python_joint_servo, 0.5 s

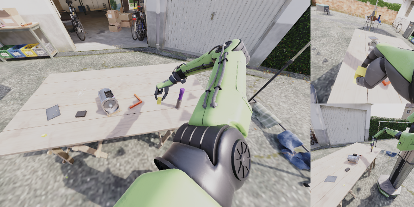R joints -46 103 79 55 88, 398 -431 248, -12 39 -91, 77 61 16, 11, tips 15 29 124, 15 66 125, 6 45 64, -10 43 57. Torso joints 771. Base. Head -48 50. Camera 102 -57 762, 43 -48 -77, -74 -67 0
arm.servo_j([-0.811, 1.805, 1.374, 0.966, 1.541])
arm.gripper.move(0.011)
arm.move_thumb(0.015, 0.029, 0.124)
arm.move_index(0.015, 0.066, 0.125)
arm.move_middle(0.006, 0.045, 0.064)
arm.move_ring(-0.010, 0.043, 0.057)
torso.move(0.771)
base.move(0.000, 0.000, 0.000)
head.move(-0.838, 0.871)

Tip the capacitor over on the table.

arm.servo_j([-0.738, 1.562, 1.409, 0.946, 1.141])
arm.gripper.move(0.000)
arm.move_thumb(0.016, 0.037, 0.122)
arm.move_index(0.016, 0.059, 0.123)
arm.move_middle(0.006, 0.044, 0.064)
torso.move(0.774)
head.move(-0.836, 0.872)
